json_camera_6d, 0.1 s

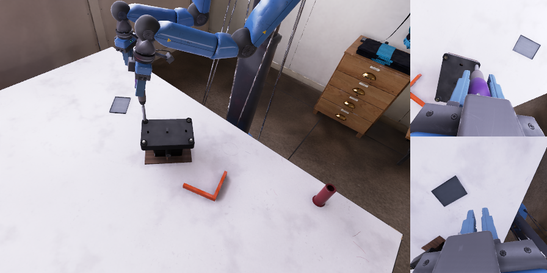R -347 -343 1128, -9 66 75, 34 -69 64, 15. L -235 -170 880, -30 67 68, -22 -74 63, 35. Base. Camera 835, 9 -66 -75
{"right": {"position": [-0.347, -0.343, 1.128], "rotation": [-0.938, -0.307, 0.162, 0.337, -0.690, 0.641], "gripper": 0.015}, "left": {"position": [-0.235, -0.170, 0.880], "rotation": [-0.929, -0.033, -0.370, -0.224, -0.744, 0.629], "gripper": 0.035}, "base": [0.000, 0.000, 0.000]}

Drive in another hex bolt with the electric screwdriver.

{"right": {"position": [-0.347, -0.342, 1.128], "rotation": [-0.938, -0.307, 0.162, 0.337, -0.691, 0.640], "gripper": 0.015}, "left": {"position": [-0.236, -0.167, 0.883], "rotation": [-0.928, -0.033, -0.370, -0.224, -0.745, 0.629], "gripper": 0.025}, "base": [0.000, 0.000, 0.000]}
